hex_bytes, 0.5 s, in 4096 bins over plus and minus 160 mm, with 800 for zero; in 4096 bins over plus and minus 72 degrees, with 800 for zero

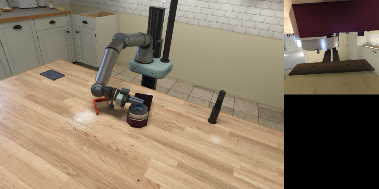R 36 518 750, 98 17 -14, 13 2 99, 6. Base. Camera 617, 4 53 85, 100 -8 0

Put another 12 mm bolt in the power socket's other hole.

80D80D808800800800FFF800800800
